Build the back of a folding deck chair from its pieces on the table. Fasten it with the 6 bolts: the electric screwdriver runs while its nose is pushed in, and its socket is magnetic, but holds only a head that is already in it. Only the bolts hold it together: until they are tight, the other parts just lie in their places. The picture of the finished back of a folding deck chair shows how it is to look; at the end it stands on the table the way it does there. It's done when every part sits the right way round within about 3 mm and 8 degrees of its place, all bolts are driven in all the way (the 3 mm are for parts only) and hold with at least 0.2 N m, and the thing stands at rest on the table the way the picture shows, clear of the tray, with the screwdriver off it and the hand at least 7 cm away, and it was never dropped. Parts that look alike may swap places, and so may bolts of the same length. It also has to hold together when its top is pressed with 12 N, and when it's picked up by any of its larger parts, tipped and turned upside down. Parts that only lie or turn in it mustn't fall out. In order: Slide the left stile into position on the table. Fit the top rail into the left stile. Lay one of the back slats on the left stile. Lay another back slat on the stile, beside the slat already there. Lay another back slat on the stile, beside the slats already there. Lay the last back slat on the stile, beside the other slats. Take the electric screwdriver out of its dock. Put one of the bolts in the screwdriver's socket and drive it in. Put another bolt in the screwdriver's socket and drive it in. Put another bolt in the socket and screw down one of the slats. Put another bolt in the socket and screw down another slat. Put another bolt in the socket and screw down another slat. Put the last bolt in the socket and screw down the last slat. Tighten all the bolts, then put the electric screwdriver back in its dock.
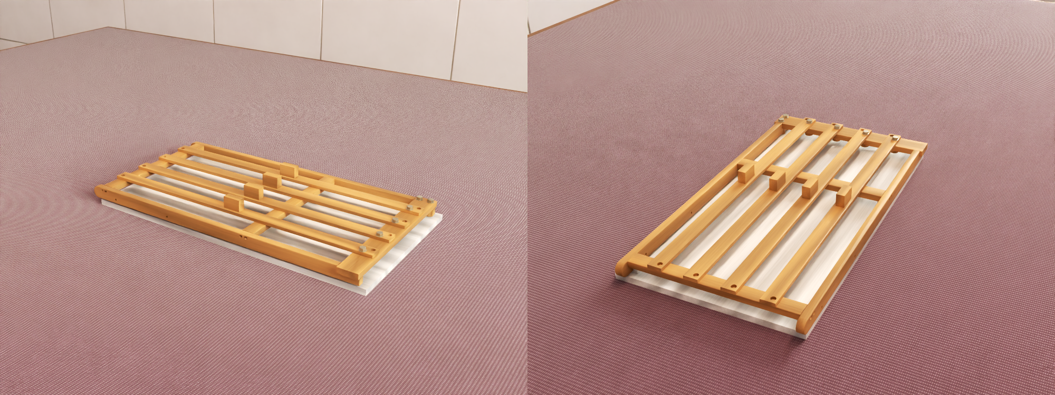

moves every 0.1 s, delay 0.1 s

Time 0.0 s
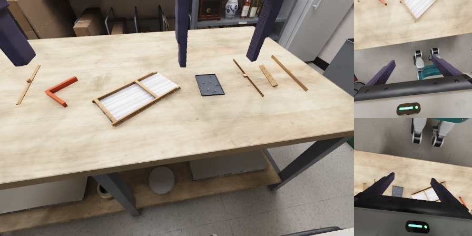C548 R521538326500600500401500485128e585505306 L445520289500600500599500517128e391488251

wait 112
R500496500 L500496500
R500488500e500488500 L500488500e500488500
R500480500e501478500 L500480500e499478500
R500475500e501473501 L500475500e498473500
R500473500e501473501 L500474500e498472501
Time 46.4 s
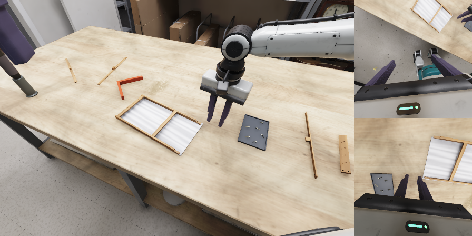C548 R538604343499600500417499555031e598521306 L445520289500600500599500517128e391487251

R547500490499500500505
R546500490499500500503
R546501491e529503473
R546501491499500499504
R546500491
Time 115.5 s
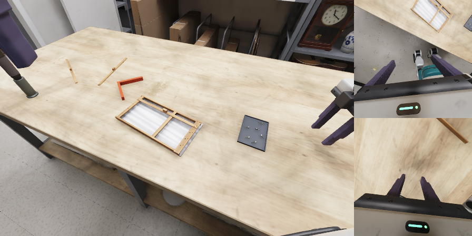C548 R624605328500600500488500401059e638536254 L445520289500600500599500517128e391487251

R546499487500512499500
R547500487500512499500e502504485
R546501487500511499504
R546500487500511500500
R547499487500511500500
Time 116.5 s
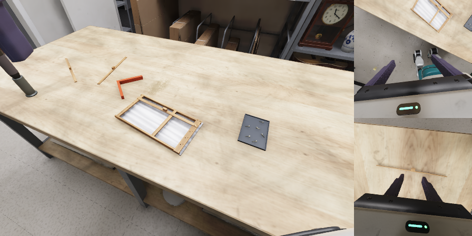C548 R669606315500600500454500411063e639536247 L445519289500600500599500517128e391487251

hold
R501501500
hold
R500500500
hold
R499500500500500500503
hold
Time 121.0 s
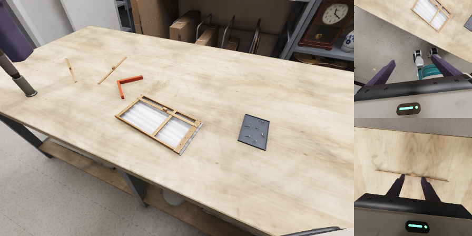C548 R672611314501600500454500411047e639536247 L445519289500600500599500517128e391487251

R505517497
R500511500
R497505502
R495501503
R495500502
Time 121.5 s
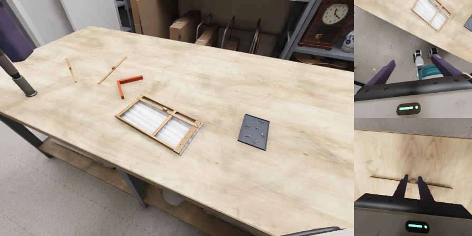C548 R674619313501600500453500412035e638536249 L445519289500600500599500517128e391487251

R495498502
R496497502
R496495502
R495493502
R494493503
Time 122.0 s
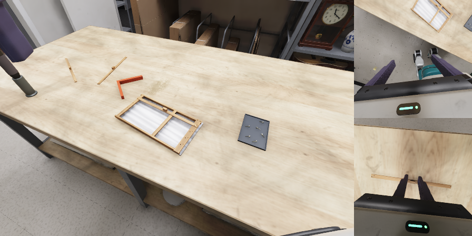C548 R672617314501600500453500412035e639536248 L445519289500600500599500517128e391487251

R493496504
R494499503
R497500502
hold
hold
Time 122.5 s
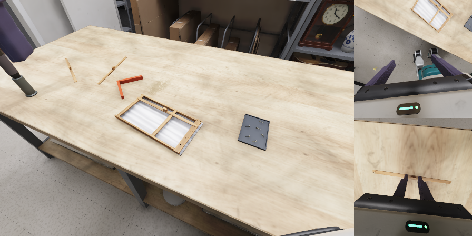C548 R669615316501600500453500412035e639536248 L445519289500600500599500517128e391487251

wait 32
R500501500500501500497
R499503500500501500507
R498506501
R498508501
R499507500
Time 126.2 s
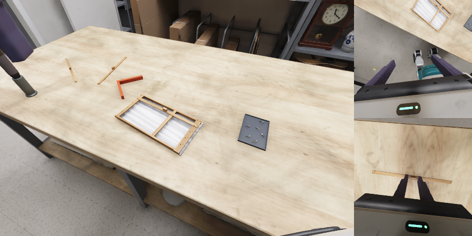C548 R669617316501600500452500412032e639536249 L445519289500600500599500517128e391487251

R500505500
R500503500
R500502500
R500501500500499500503
hold
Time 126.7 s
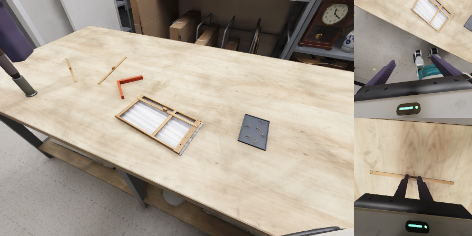C548 R668619316501600500452500412032e638536249 L445519289500600500599500517128e391487251

R500500500500500500468
hold
hold
hold
hold
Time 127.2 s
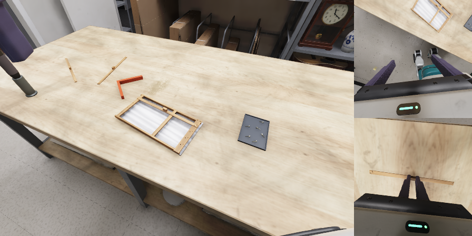C548 R668619316500600500453500412017e638536249 L445519289500600500599500517128e391487251

hold
R500498500
R500495500
R500489500
R500480500
R500474500
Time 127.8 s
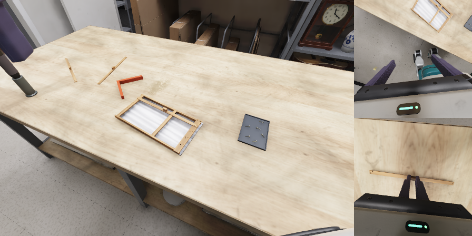C548 R668616316501600500453500412017e639536248 L445519289500600500599500517128e391487251

R500475500
R500479500
R501486500
R500492500
hold
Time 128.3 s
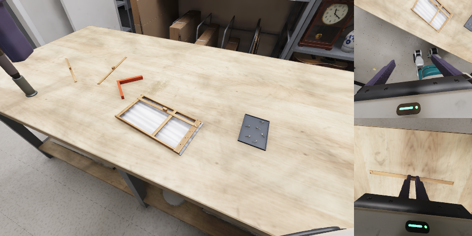C548 R669605316500600500452500412017e639535247 L445519289500600500599500517128e391487251

R500499500
hold
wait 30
R497497501
R487490503500501500500
R475486506500504500500
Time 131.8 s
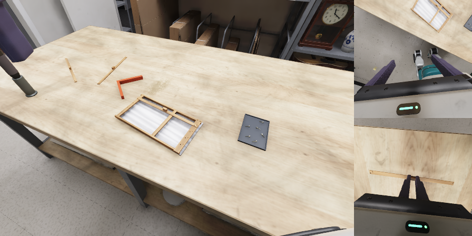C548 R667603316500600500452500412017e639535247 L445519289500600500599500517128e391487251

R462491509500508500500
R454497511499511500500
R452500511499513501500
R451500511500513501500
R451500511500513501500
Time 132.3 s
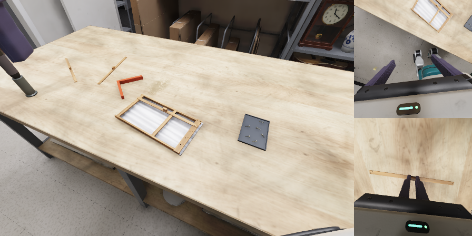C548 R648600321501600499439500421017e639535247 L445519289500600500599500517128e391487251

R452500512500513501500
R453500512500513501500
R452500511500513501500
R451500511500513501500
R452500511500513500500
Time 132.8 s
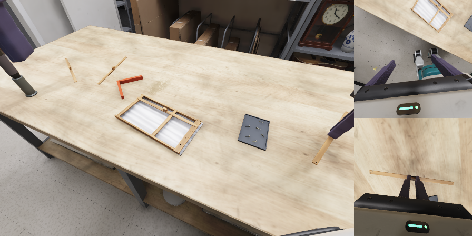C548 R619600328501600500420501440017e637536257 L445519289500600500599500517128e391487251

R452500511500513500500
R452500511500513501500e491498528
R452501512500513501500
R452501512500513501500
R453500511500513500500e484499532
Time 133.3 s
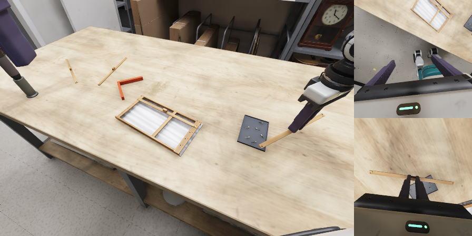C548 R592602334501600499408500462017e631538273 L445521289500600500599500517128e391488251

R453499512500513500500 Le502503499
R453500512500513501500e479498533
R453500511500513501500 Le502503500
R453498512501513501500e475495531
R453501511500512500500
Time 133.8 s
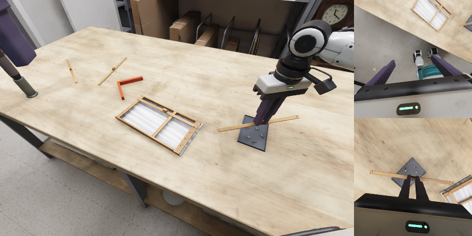C548 R566601341500600499401500485017e619536291 L445520289500600500599500517128e391487251

R452499512500512500500
R452501511500513500500
R452500511501513501500e466498525
R453500511501513501500
R453500511501513501500
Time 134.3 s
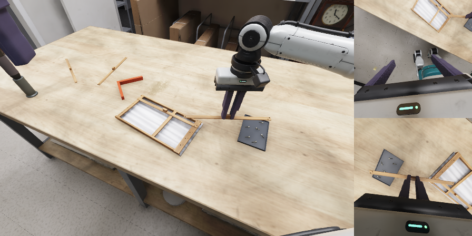C548 R540601347500600499400500510017e600536307 L445520289500600500599500517128e391487251

R452501512500513500500
R452501512500512500500
R452500511501512500500e457497513
R453500511501513501500 Le502503500
R453499511501513501500e454498507
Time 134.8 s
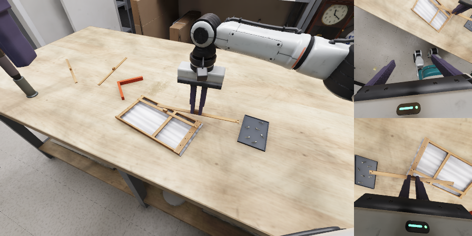C548 R514602353500600499406501534017e575537315 L445521289500600500599500517128e391488251

R453500511501513500500
R454500511501512500500
R460506509501510501500
R469511508501507501500
R479517506
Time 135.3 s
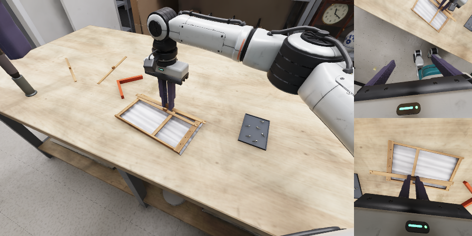C548 R490601359500600499416501554017e549536316 L445519289500600500599500517128e391487251

R487520504501501500500
R493516503
R496510501
hold
R500501500
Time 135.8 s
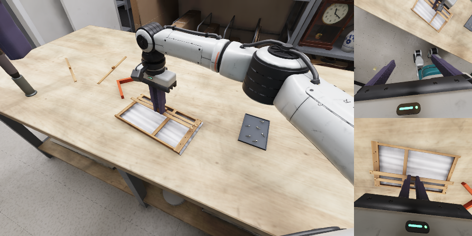C548 R485609360500600499417500555017e544539314 L445519289500600500599500517128e391487251

hold
hold
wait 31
R500503501
R501505501
R501507501
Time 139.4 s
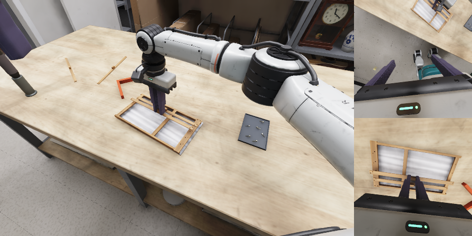C548 R485610361500600499417500555017e544540314 L445519289500600500599500517128e391487251

R501508501
R501506500
R500503500
R500501500
R500501500
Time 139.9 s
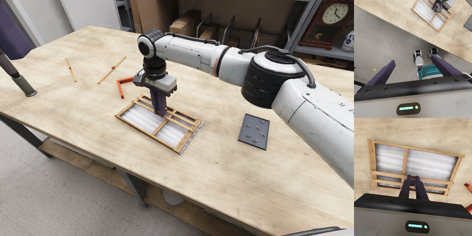C548 R485612361500600499417500555017e544541314 L445519289500600500599500517128e391487251

hold
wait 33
R500501500
hold
R500501500
R500501500
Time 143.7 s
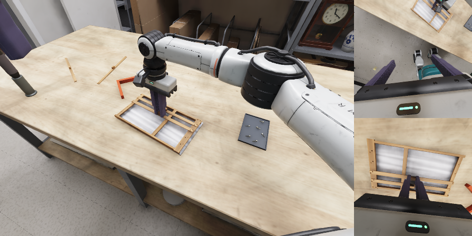C548 R485613361500600499417500555017e544542314 L445519289500600500599500517128e391487251

R500502500500500500515
R500501500500500499510
hold
hold
hold
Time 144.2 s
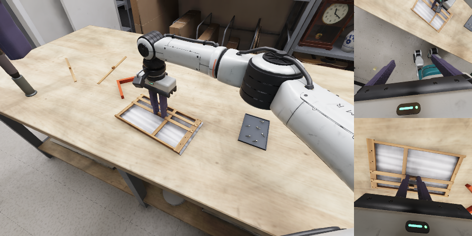C548 R485613361501600500417501555027e543542314 L445519289500600500599500517128e391487251

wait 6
R500497500500500500505
R500491500
R500487500500500501503e503490501
R500486500
R500490500
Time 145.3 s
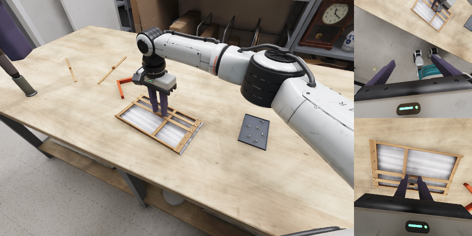C548 R485611361500600500417500555032e544540314 L445520289500600500599500517128e391487251

hold
hold
hold
hold
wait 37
R504495498
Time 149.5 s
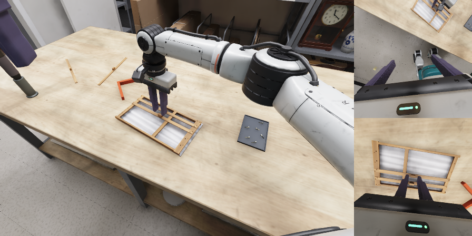C548 R485609361500600499417500555030e544540314 L445521289500600500599500517128e391487251

R513485492
R523477487
R530473483500499500500
R533472480
R533472480499499500500
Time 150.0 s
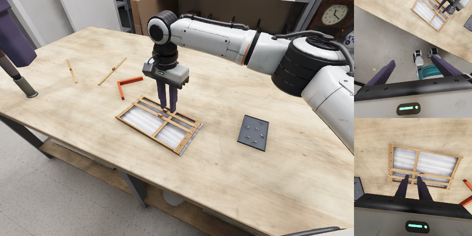C548 R498598353500600501416499554030e563535317 L445521289500600500599500517128e391487251

R533472479499499499500
R533471480499498499500e536485494
R533471480
R534471479499499500500
R534471479499499500500
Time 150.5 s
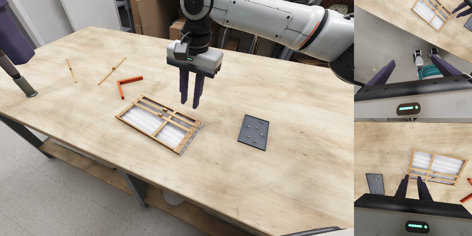C548 R515581342499600501415499552030e583528313 L445520289500600500599500517128e391487251

R534471479499498499500e532483487
R533471479e531477484
R533472479499499499500
R534473479499499500500e529481479
R534471480499498500500
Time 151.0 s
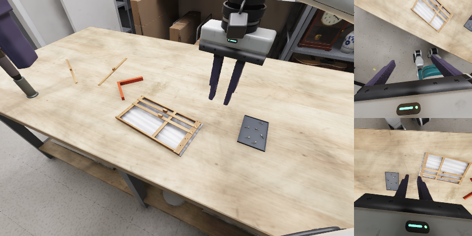C548 R534567331500600501413499550030e601519303 L445521289500600500599500517128e391487251

R532472481e525481477
R527476484
R521482487499499499500e515490484
R514489491
R508493496
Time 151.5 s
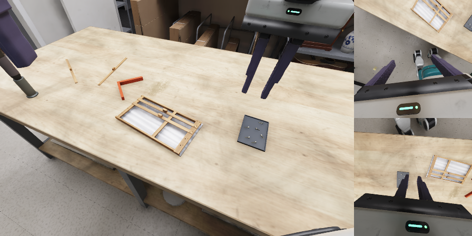C548 R546556323500600501412499548030e610513295 L445521289500600500599500517128e390487251

R503497498499500500500e502496496
hold
hold
hold
hold
B500500502
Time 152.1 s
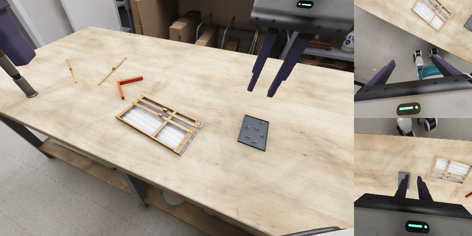C548 R547554323500600500412500548030e612511293 L445520289500600500599500517128e391487251

R498500501500499500500 L499500499 B500500508
R494500503500498500500 L495500496500498500500 B500500517
R488500505500497500500 L492500493500497500500 B500500527
R485500505500496500500 L490500492500496500500 B500500537
R484500505500496500500 L489500491500496500500e492500488 B500500545
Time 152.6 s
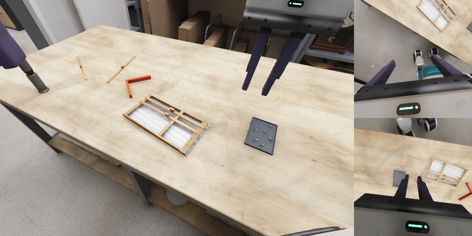C548 R543555324500600499410500544030e608510295 L442520287500600500598500521128e388488248

R485500505501496500500 L490500491500496500500 B500500553
R486500505501496500500 L491500492500496500500e494500487 B500500560
R487500504500497500500 L492500492500496500500 B500500566
R488499503500497500500 L493500493500497500500e496500489 B500500571
R490500502500497500500 L494500494500498500500 B500500575
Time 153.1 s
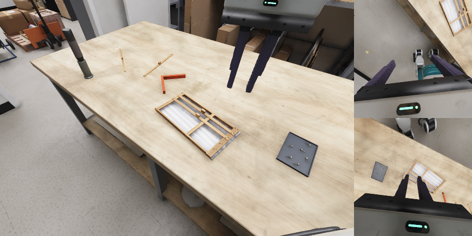C548 R536555327500600500407500538030e602509299 L438521282500600500596500528128e385488242

R492500502500498500500 L495500495500498500500 B500500577
R494500502 L497500496e499499494 B500500579
R496500501501499500500 L498500497500499500500 B500500580
R497500500 L499499498500499500500 B500500579
R499499500 B500500577
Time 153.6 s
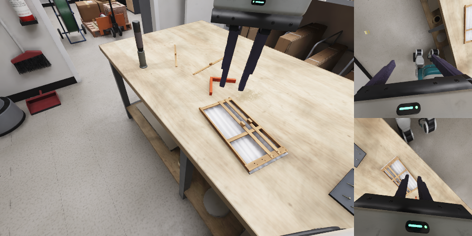C548 R533555328500600500407500535030e599508301 L436521280500600500595500530128e384488239

R502500500 L501500501 B500500574
R505500499500501500500 L502500503500501500500 B500500569
R507500498500502500500 L504500504500502500500 B500500564
R508500498500502501500 L505500505500502500500 B500500558
R510500497500502501500 L506500506500503500500e504500510 B500500550
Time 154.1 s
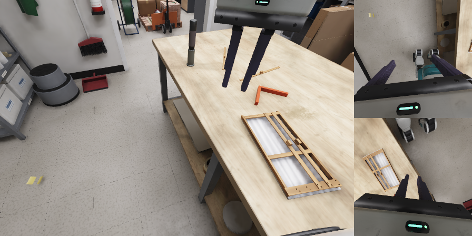C548 R535555327500600500407500537030e602509298 L437521282500600500596500529128e385488243

R512500497500503500500 L507500507500503501500 B500500542
R513500497500504500500 L508500508500503501500e505500513 B500500533
R514500495500504500500 L509500508500504500500 B500500524
R515500495500504500500 L510500509500504500500 B500500515
R516500495500504500500 L511500509500504500500
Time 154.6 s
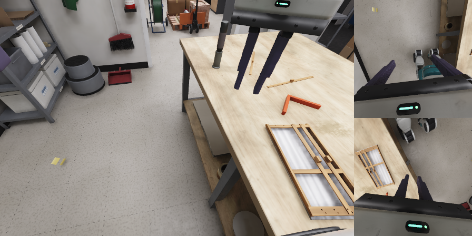C548 R542555325500600500410500544030e608511296 L442521286500600500598500522128e388488247

R515500495500504500500 L510500508500504500500 B503500501
R512500495500503500500 L508500506500503500500 B507500499
R506501498 L504500505500502500500 B512500500
R503501500 L502500503e501502505 B518500500
R501500500 B523500500
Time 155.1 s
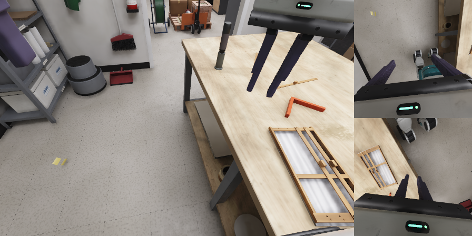C548 R547555323500600500412499547030e612512293 L445520289500600500599500517128e391487251

L499501501 B527500500
B531500500
B535500500
B540500500
B544500500
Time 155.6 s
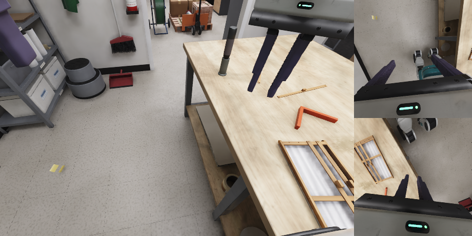C548 R548555323500600500412500547030e612512291 L445521289500600500599500517128e391487249

B548500500
B551500500
B555500500
B558500500
B561500501
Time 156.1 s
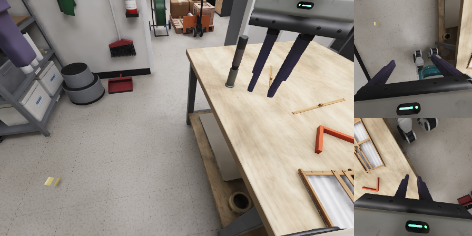C548 R548555323500600500412500547030e612512293 L445521289500600500599500517128e391487251

B564500501
B566500500
B568500499
B570500500
B572500500
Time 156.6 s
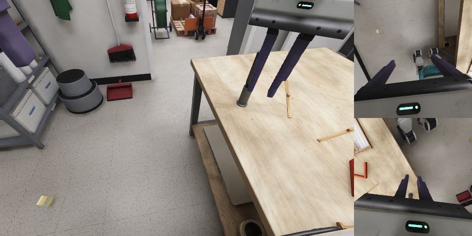C548 R548555323500600500412500547030e612512293 L445521289500600500599500517128e391487251

B573500500
B573500500
R500500500500501500500 B574500500
B574500500
B574500500
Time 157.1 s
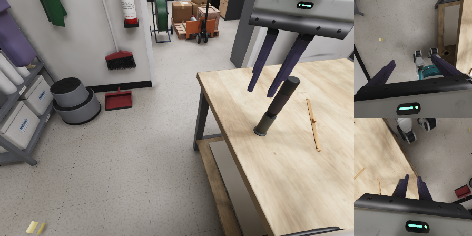C548 R548555323500600500412500548030e612512293 L445521289500600500599500517128e391487251

B573500500
B572500500
B571500500
B570500500
B569500500
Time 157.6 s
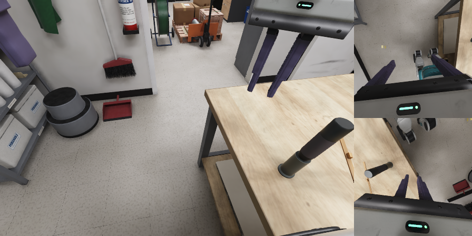C548 R548555323500600500412500548030e612512293 L445521289500600500599500517128e391487251

B567500501
B564500501
B561500500
B558500499
B555500500
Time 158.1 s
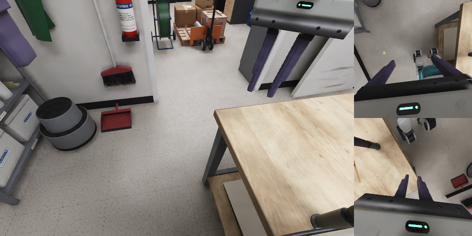C548 R548555323500600500412500548030e612512293 L445521289500600500599500517128e391487251

B552500500
B548500500
B544500500
B540500500
B536500500
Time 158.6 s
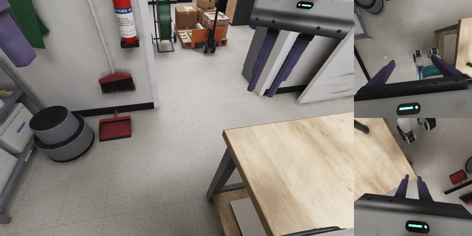C548 R548555323500600500412500548030e612512293 L445521289500600500599500517128e391487251

B532500500
B527500500
B522500500
B517500500
B513500500
